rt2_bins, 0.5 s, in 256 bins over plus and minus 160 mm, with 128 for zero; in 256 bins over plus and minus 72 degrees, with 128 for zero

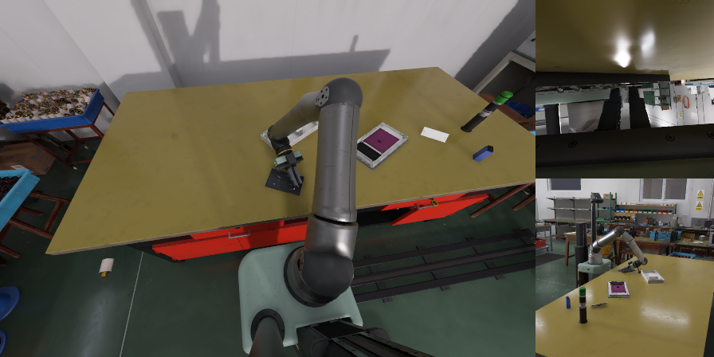R 376 -46 22, -86 -25 -44, 28 -96 0, 10. Base. Camera 2 139 645, 55 -9 -83, -16 -99 0

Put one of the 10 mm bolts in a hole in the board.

0 129 128 124 128 128 128 210 128 128 128
